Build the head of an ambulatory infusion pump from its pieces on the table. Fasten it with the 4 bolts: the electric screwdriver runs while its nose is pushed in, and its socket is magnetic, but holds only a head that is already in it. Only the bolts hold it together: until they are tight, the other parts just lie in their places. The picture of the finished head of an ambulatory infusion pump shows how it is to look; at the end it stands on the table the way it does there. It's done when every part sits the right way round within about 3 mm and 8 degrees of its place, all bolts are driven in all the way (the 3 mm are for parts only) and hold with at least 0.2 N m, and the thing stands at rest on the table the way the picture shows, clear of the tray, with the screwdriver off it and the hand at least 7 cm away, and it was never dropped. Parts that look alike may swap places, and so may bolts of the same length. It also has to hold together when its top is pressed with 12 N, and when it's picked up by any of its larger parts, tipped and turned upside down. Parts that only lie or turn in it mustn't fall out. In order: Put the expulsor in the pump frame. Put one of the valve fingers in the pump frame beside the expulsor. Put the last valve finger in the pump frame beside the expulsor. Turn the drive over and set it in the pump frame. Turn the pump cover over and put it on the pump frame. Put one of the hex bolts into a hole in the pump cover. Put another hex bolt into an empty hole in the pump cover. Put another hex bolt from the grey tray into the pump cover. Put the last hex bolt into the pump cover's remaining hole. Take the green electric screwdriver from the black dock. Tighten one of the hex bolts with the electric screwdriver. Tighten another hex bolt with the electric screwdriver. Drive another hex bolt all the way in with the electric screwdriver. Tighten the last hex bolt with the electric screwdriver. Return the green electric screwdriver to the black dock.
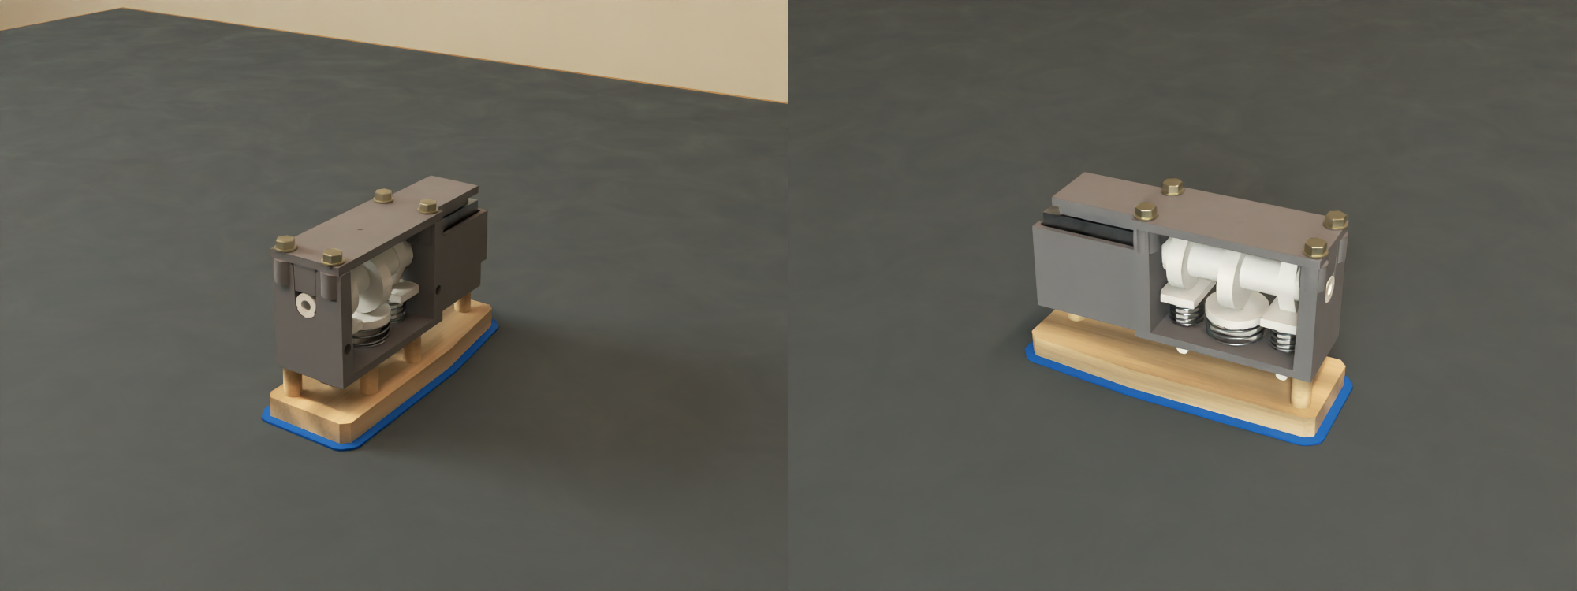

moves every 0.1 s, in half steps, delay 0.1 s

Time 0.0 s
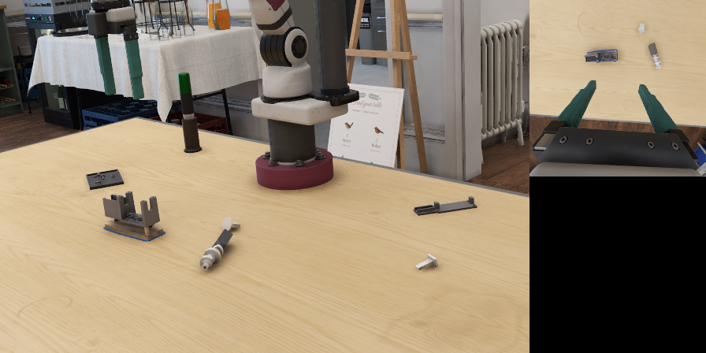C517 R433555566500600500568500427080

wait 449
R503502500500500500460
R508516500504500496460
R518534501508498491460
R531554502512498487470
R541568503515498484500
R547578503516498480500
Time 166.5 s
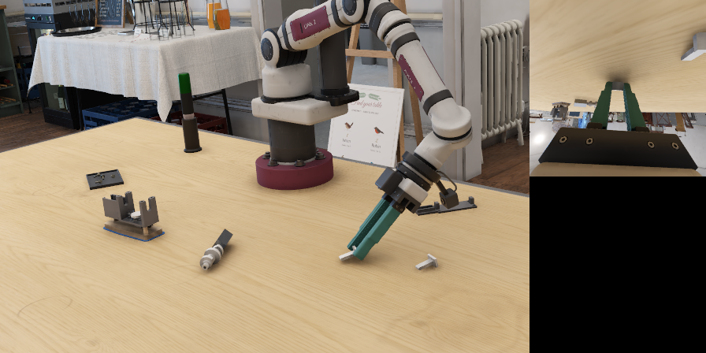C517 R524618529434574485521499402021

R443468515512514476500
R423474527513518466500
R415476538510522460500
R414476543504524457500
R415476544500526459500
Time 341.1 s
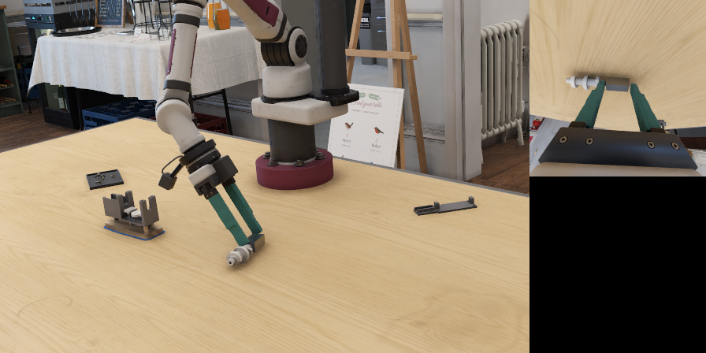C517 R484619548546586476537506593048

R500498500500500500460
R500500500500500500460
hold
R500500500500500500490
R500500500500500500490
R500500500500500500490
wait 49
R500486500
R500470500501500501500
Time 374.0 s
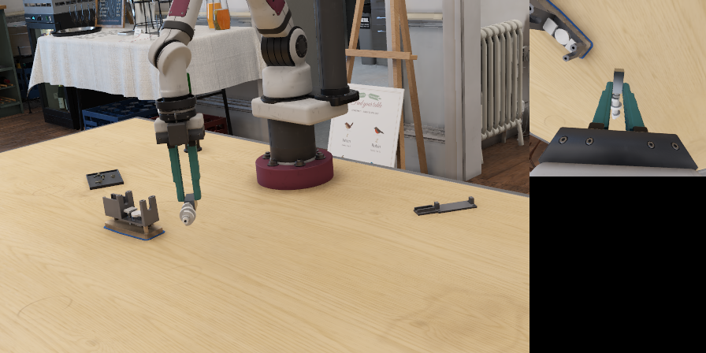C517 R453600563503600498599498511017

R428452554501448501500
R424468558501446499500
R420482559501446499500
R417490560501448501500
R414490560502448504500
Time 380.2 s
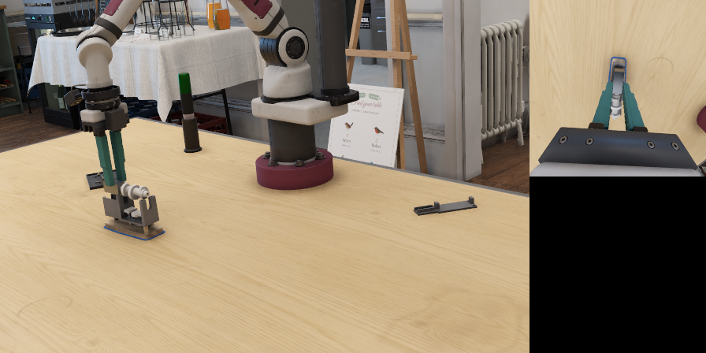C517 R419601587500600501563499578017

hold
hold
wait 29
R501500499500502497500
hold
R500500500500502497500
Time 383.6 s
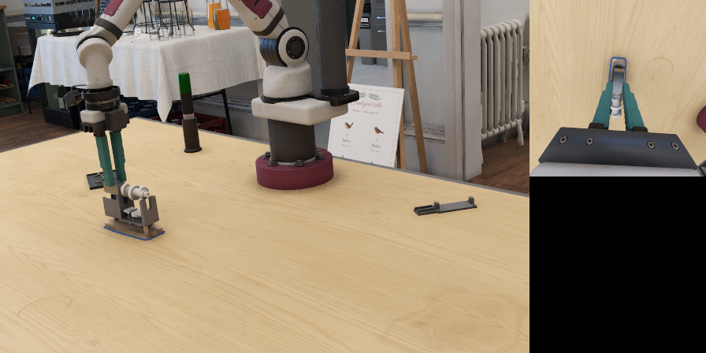C517 R419601586501600501564498577017

R500500500
hold
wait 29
R501502499
R501504499
R501506499
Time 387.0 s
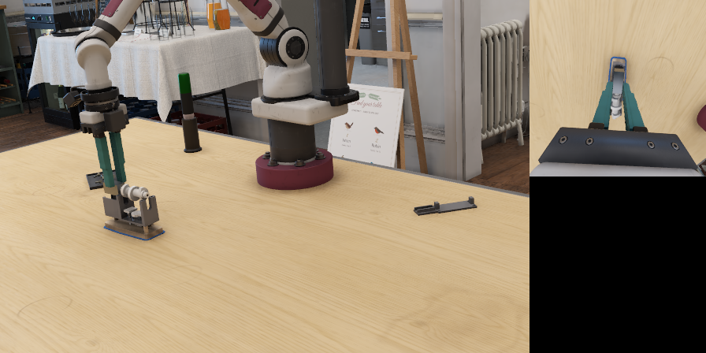C517 R419602586502600501564498577017

R501508499499500499500
R501508499
R501506499
R501506499
R501508499
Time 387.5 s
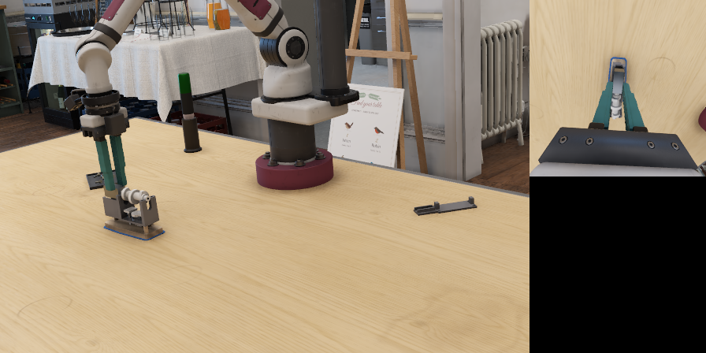C517 R419603586502600501564498577017

R501510499
R500510497
R499512499
R499512499
R500510500
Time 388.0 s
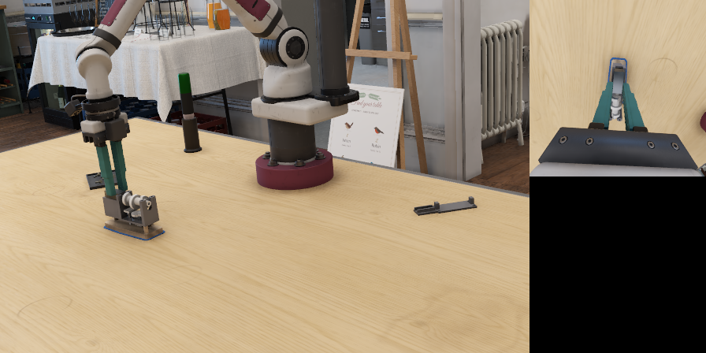C517 R419606586502600501564498577017

R500508500
hold
R500502500
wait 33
R500500500500500500515
R500500500500500500509
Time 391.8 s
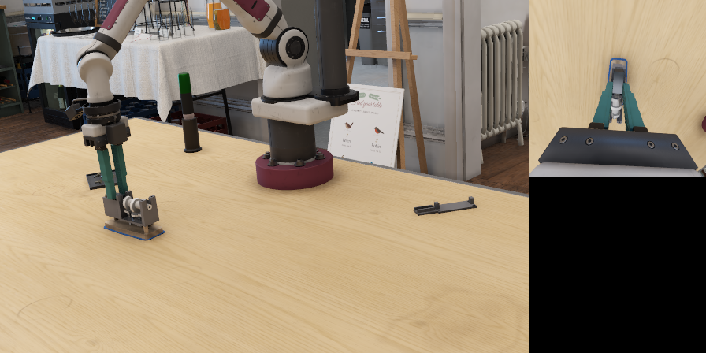C517 R419607586502600501564498577017

hold
hold
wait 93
R500496500
R500480500
R506462500501504499500
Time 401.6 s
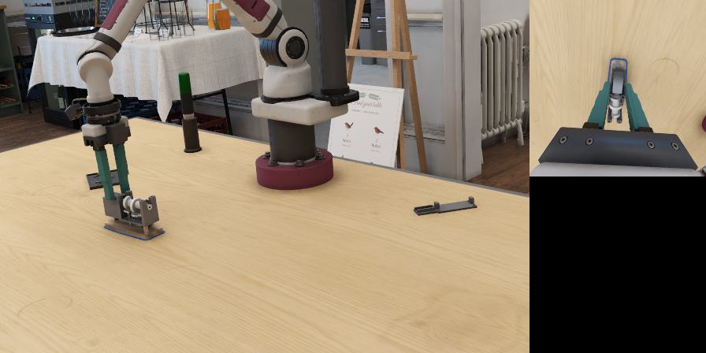C517 R419606586502600501564498577026

R530454500504512496500
R557460501505522491496
R585480503509530487500
R602502502512536484500
R606514500514540483500
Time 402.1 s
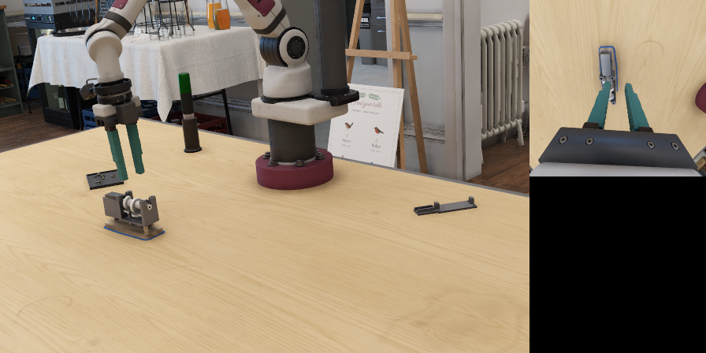C517 R433598587508600505576490564022

R606518500515542481500
R606516500515542481500
R606514498516542482500
R606514495516540482500
R607516490518540481500
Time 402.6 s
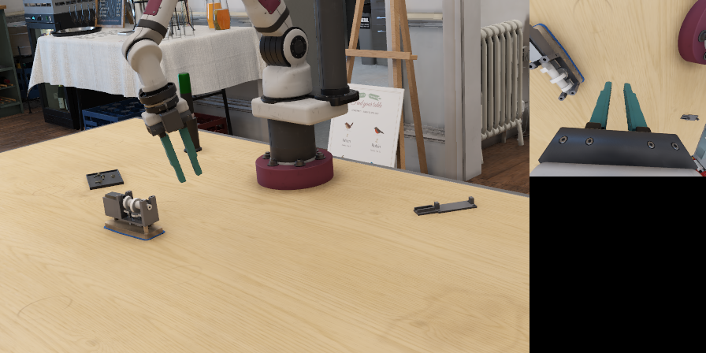C517 R460602587525596512591472530022

R607516490519542482500
R606516492519544482500
R604516493521542481500
R606516492523542481500
R606516489525540482500
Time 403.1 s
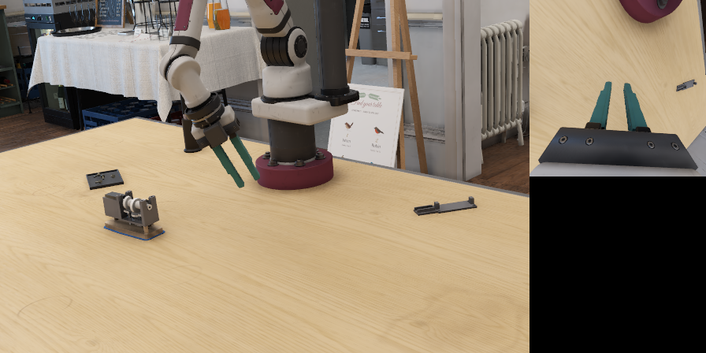C517 R488607586543589517590458489022

R604516488526540483500
R604516488528540485500
R604514488529540483500
R604510488531538485500
R606506486533538485500
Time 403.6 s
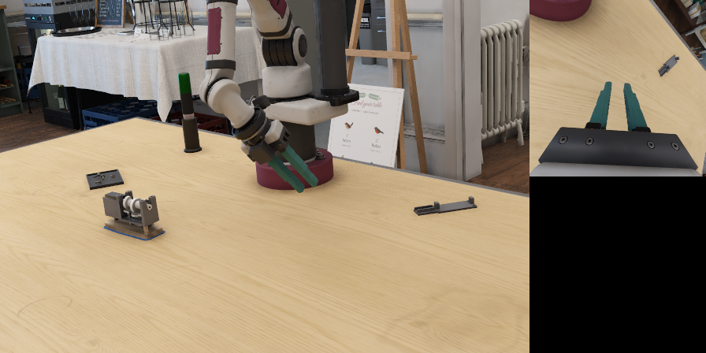C517 R515611584560577520573457448022

R606504483535540486500
R603502481535542486500
R605498478538542486500
R608498475538540486500
R608498475538540486500
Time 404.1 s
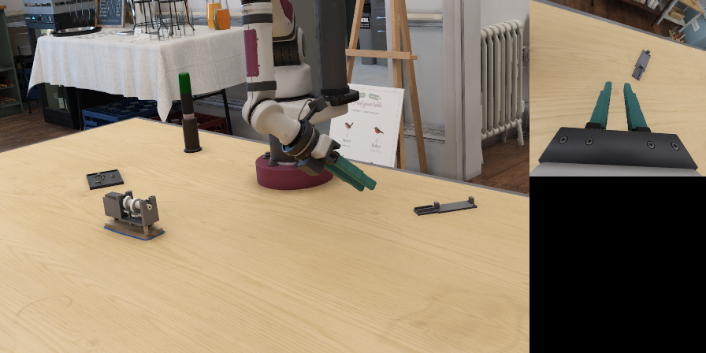C517 R543612580574564521545475414022

R601502477536538485500
R591512481532532486500
R573522486524524489500
R546528494514516494500
R524528498
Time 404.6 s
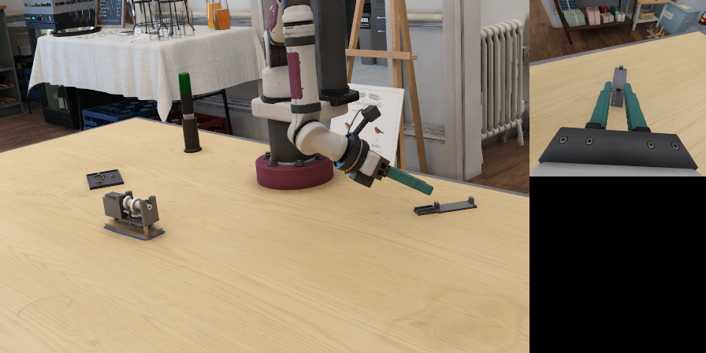C517 R567615576584551516520499402022

R510518501
hold
hold
hold
hold
hold
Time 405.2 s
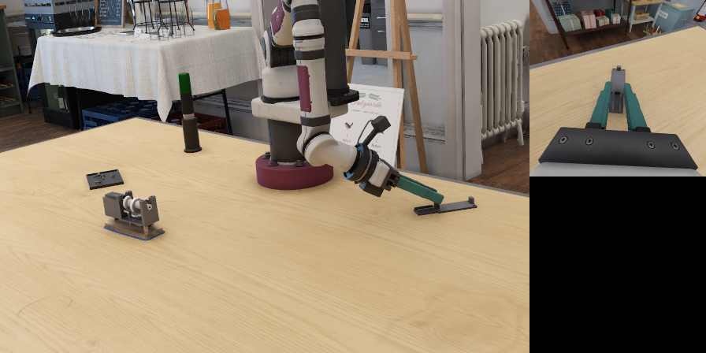C517 R569618576585551515518499402022

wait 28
R501506499
R504516498500500497500
R506516500
R503510500
R500506500
R500502500
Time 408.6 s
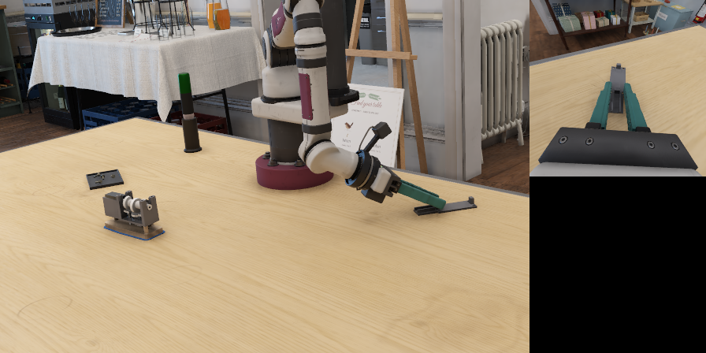C517 R570621576586549515518499402022

hold
R500500500500500500478
hold
hold
hold
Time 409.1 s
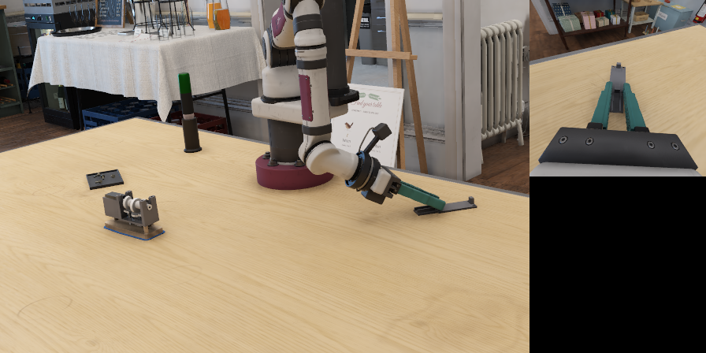C517 R570621576586549515518499402010

hold
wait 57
R500488500
R497470500497498500500
R481460496486492501500
R459460489472484501500
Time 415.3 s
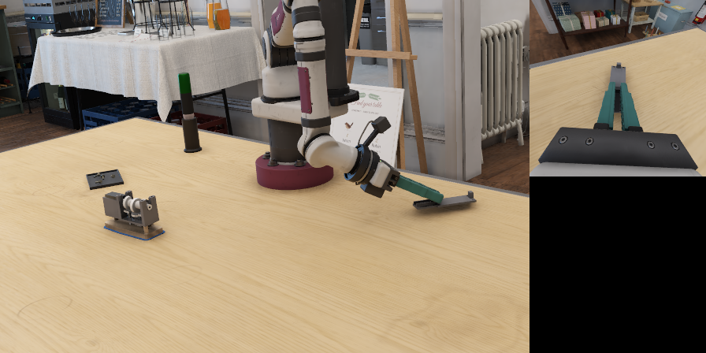C517 R567615576585551514521492403009

R443470488458476502500
R433482490451470503500
R430490490449468505500
R429492488448468506500
R427490487448468506500
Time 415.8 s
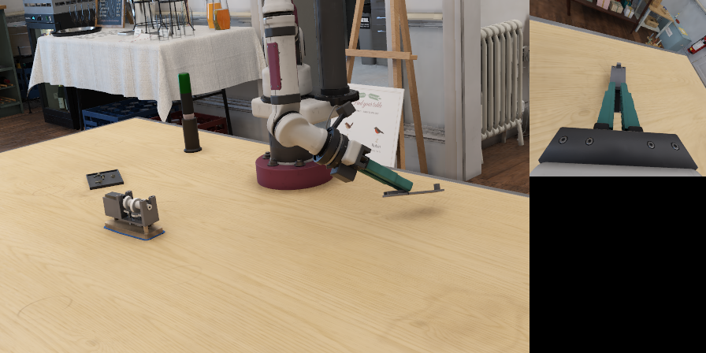C517 R551611572581558511543456421009

R426488489446466508500
R426486491446466508500
R426484491448466509500
R427484490449466510500
R425484490449466510500
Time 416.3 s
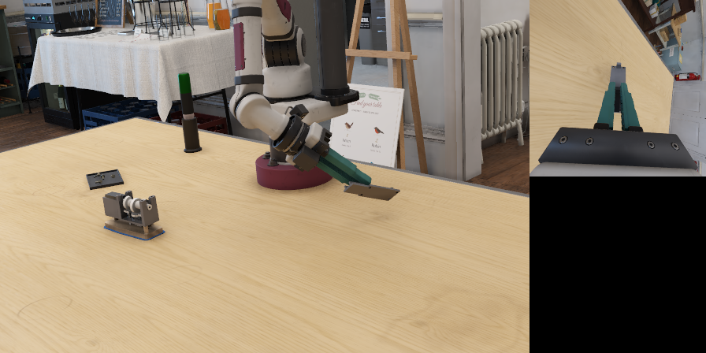C517 R531606569575566505564431466009

R422486490450466513500
R418488492451466514500
R416490490452466516500
R415492489451464517500
R415494486453464519500
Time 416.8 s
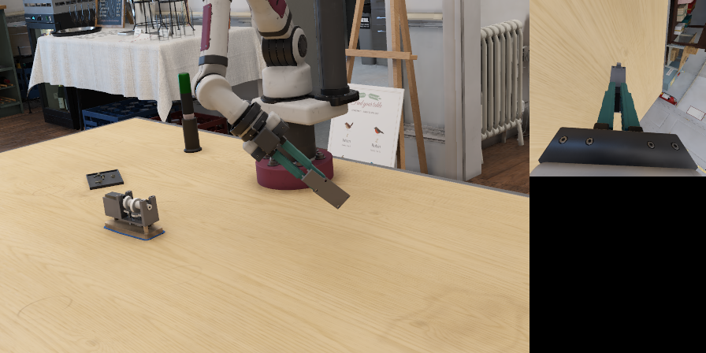C517 R508602565566575494574437525009

R414496480453464522500
R413496476456464524500
R411494475456464527500
R411490472457464528500
R411490472459464530500
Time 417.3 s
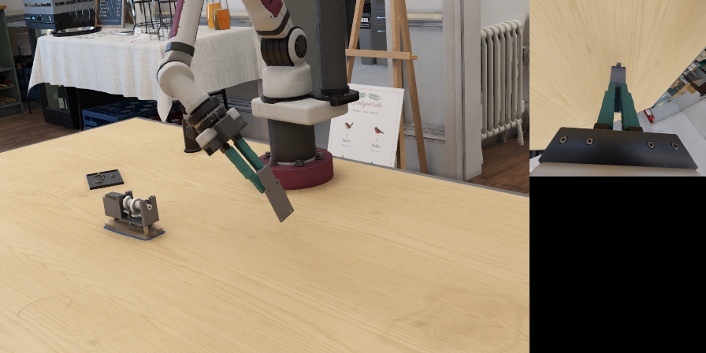C517 R488600559555582483569467564009

R414494475463464531500
R421504479467468529500
R440516485475476524500
R466526493486488515500
R487528496495496506500
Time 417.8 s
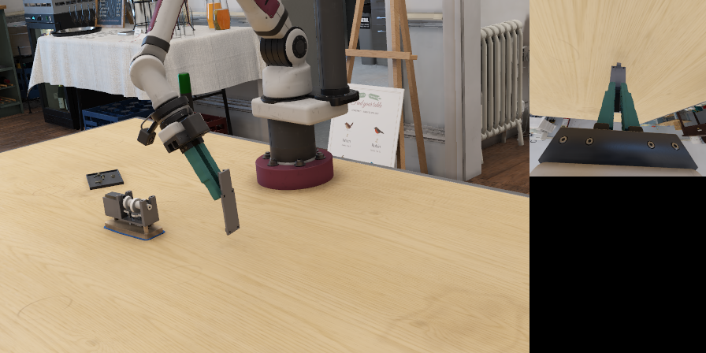C517 R471603554543586473554499584009

R496524499
R497516500
hold
hold
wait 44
R500504500501500501500
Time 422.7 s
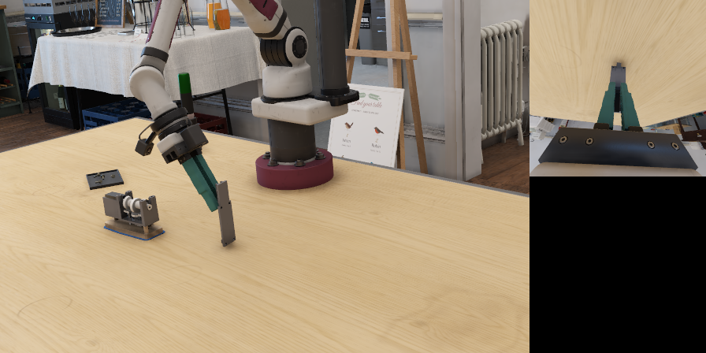C517 R471606554543586473554500584009

R500508500
R503508500
R503506500
hold
R500502500
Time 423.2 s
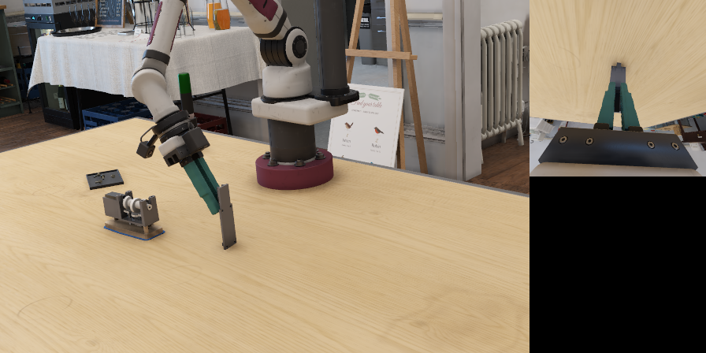C517 R471607554542587473554500584009

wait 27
R500502500501500501534
hold
hold
hold
hold
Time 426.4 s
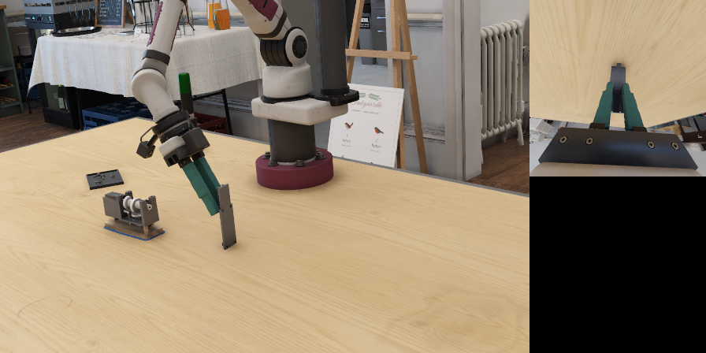C517 R471607554542587474554500584031

hold
hold
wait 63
R500500500504500507500
R501500501510500515500
R501502501518500528500
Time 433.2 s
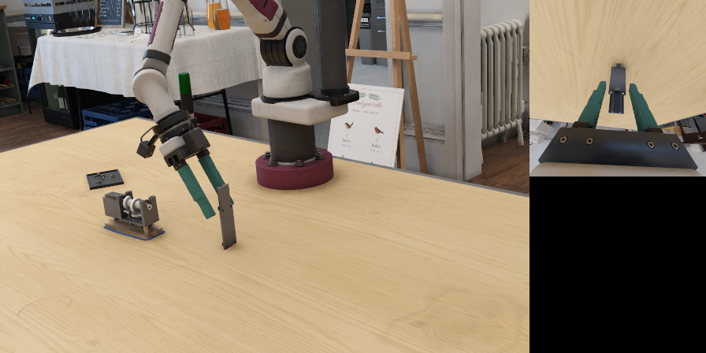C517 R471607554539589476554500584043

R500502500524500536500
R501502499527500539500
R501502499528500540500
R501504499528500543500
R501506499530500544500
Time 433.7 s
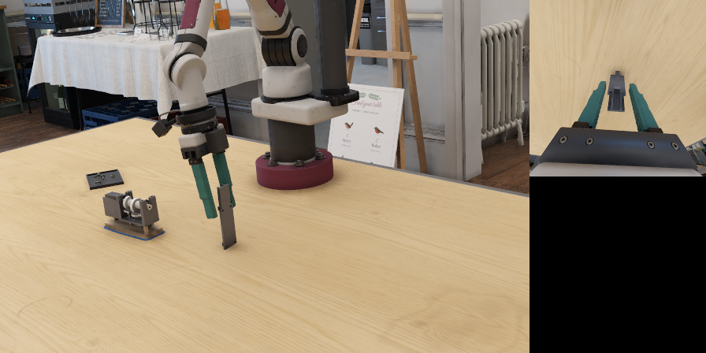C517 R472608554507600497554499584043

R503508497531500546500
R503508497531500548500
R501508496532500551500
R503508497532500551500
R501510499533500550500
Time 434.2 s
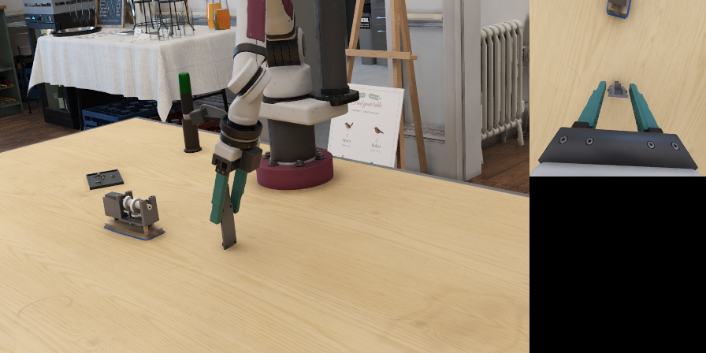C517 R472611553464590524554499584043

R500512497531500548500
R500512500530500544500
R500512503527500541500
R499510501522500535500
R499508501516500523500
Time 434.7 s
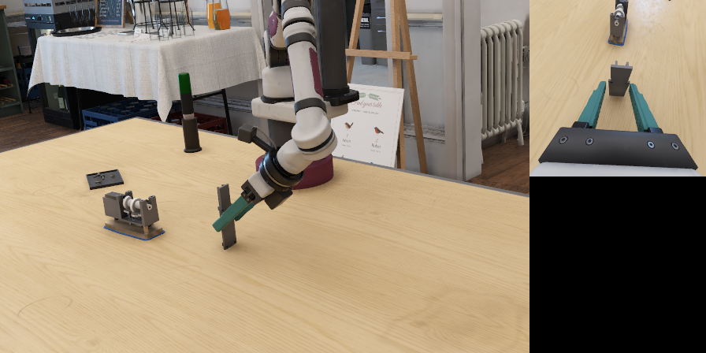C517 R473614553432559544555499584043

R499506501510500512500
R500502500
hold
hold
hold
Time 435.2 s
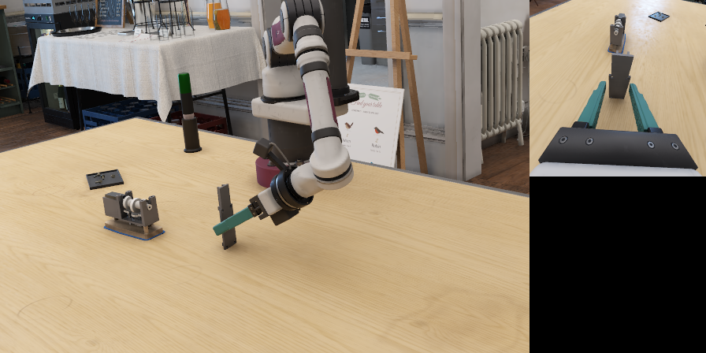C517 R472614553428550548555499584043

hold
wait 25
R500500500500498500460
R500500500500500500460
R500500500500500500460
hold
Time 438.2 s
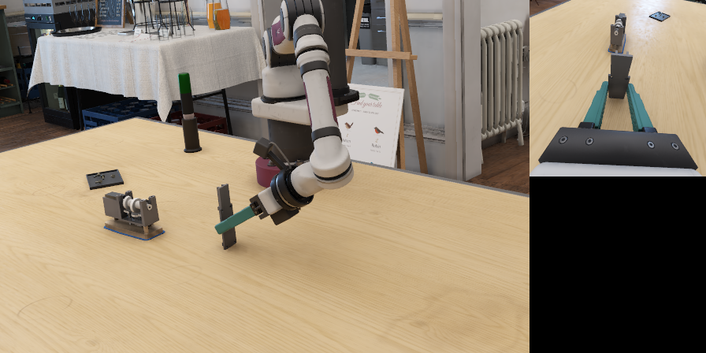C517 R472614553428550547554499584033

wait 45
R500496500
R499480501
R493464502497502494500
R472464509495506479500
R452472516490510464500
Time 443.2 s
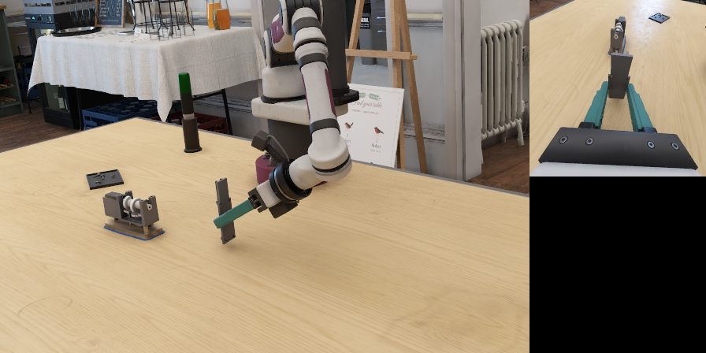C517 R471610553430554547555498584033

R443484520483514454500
R440492521477514451500
R441490522471510451500
R444482525467508453500
R446476532463506455500
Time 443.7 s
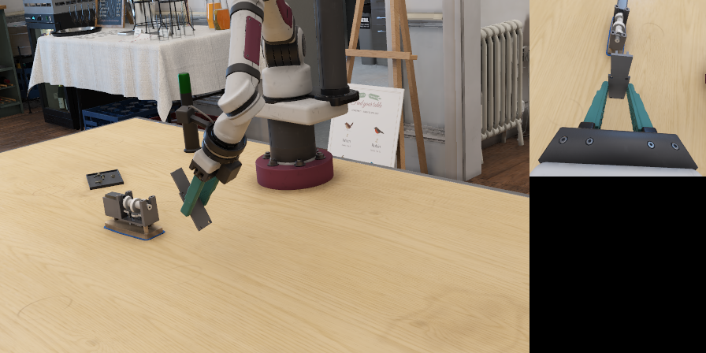C517 R455605559470588536560488579033

R446472537464504456500
R448474536463504457500
R450476536463506457500
R452478540463508457500
R451478544463508457500
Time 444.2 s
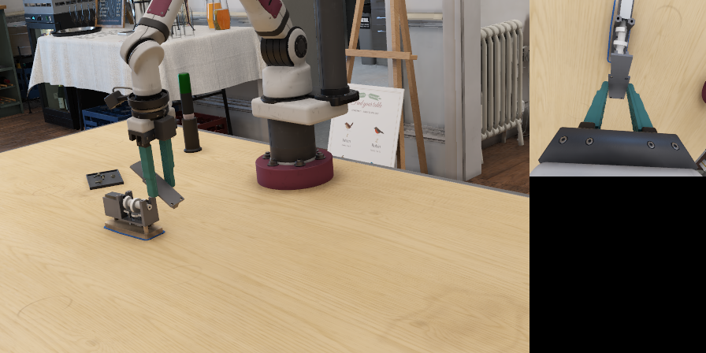C517 R441598569510599504560491579033

R452480543462508459500
R455486540459508465500
R460498531462506473500
R465510522468504481500
R482524511481502491500
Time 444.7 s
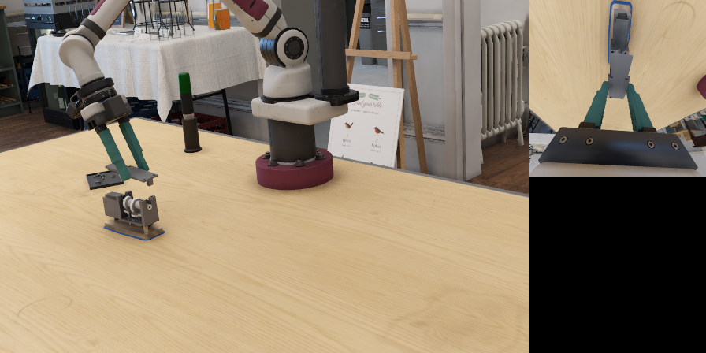C517 R430595578537589473563497577033

R496530502
R503524500
R501514501
R501508501
hold
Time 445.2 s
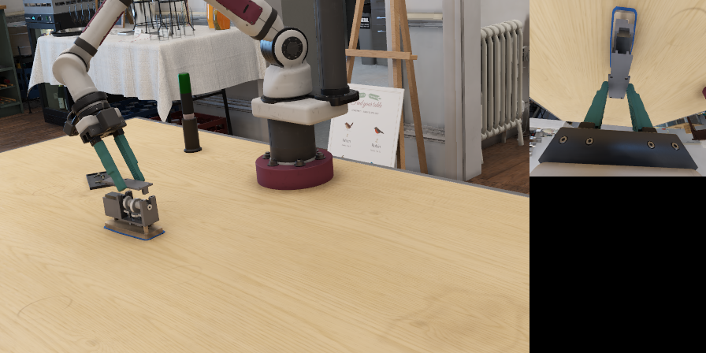C517 R429601579539586468564500577033

hold
hold
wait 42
R499504499
R500506500
R500506500
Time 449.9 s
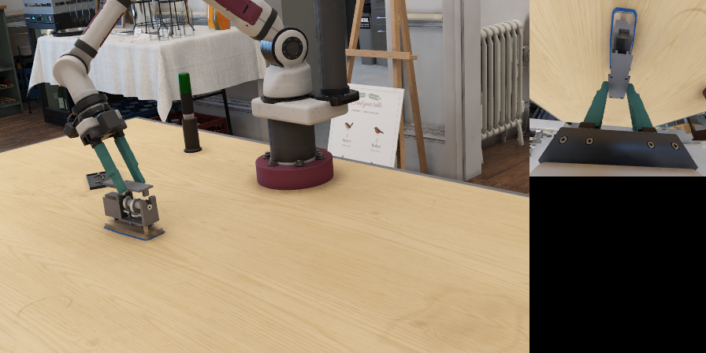C517 R429602579539586468564500577033

R500504500
R500504500
R500506500
R500506500
R500508500
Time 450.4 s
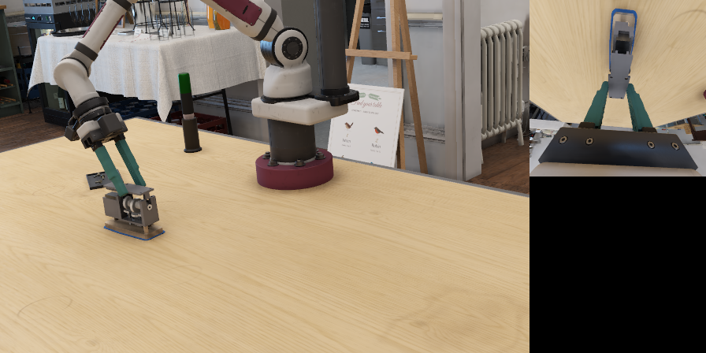C517 R429603579539586468564500577033

R500510500
R500512500
R500508500
R500506500
R500502500
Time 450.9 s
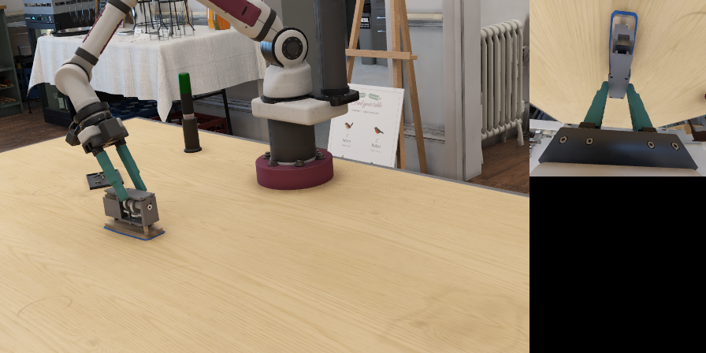C517 R429605579539586468564500577033

hold
hold
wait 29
R500500500500500500514
R500500500500500500509
hold
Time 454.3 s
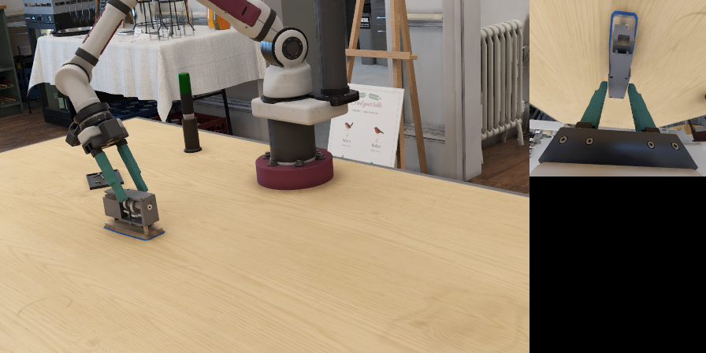C517 R429605578539586468564500577047

hold
hold
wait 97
R500496500
R497480503
R490464510501504499500
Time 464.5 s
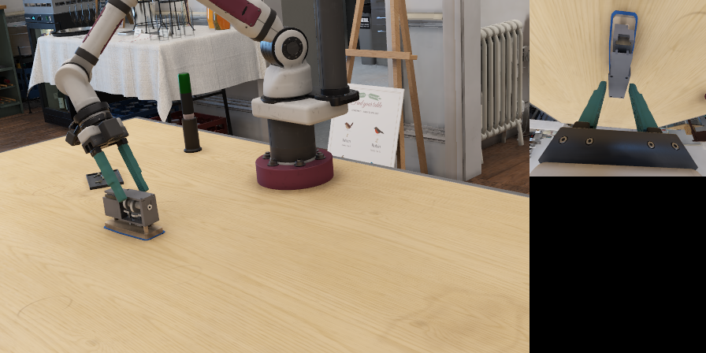C517 R429604579539586468564500577042

R481458526507518496500
R476462540514534491471
R478476550518546489500
R481488556521552487500
R478496559521554487500
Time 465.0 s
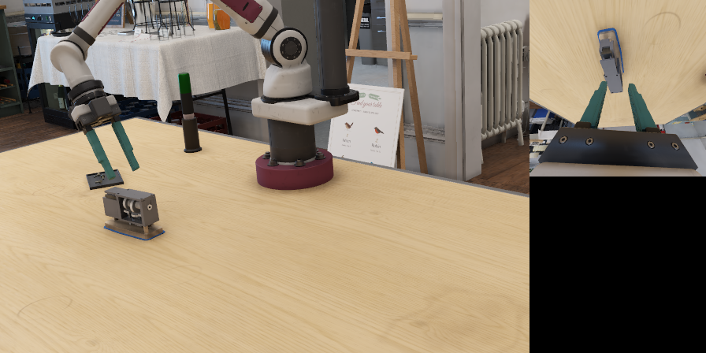C517 R423596589535588466584486552025

R477500560521554487500
R480504560521554487500
R480506560521554487500
R481508559521554487500
R484508556521554487500
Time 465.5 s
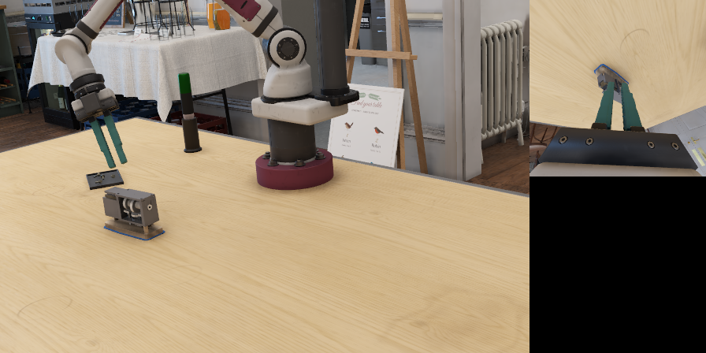C517 R416597605529590466595470501013

R482508554521554487500
R479510555521554487500
R479512552521554487500
R479512552521554489500
R481512550521554489500
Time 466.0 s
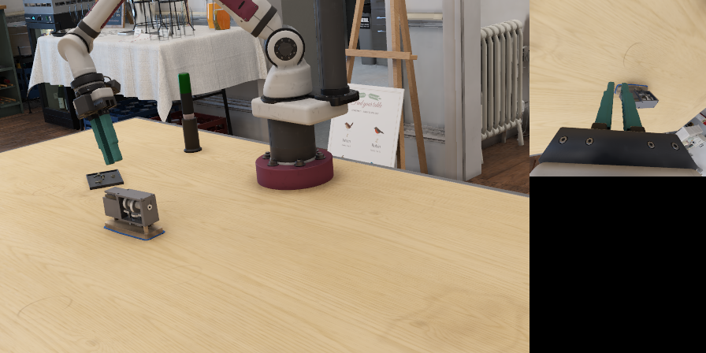C517 R410600621522593471576464446013

R481514550521554489500
R481516550521554489500
R482518552521556489500
R482520552519556491500
R482520552519554491500
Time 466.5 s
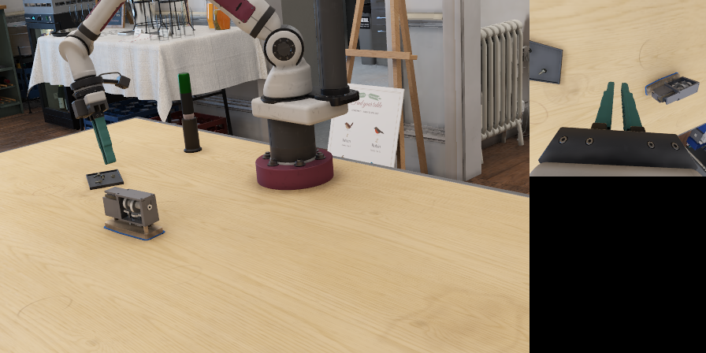C517 R406604634519595477540471413013

R483518550521554492500
R483516550521556492500
R484516553520556494500
R484518553520556494500
R485516551520556494500
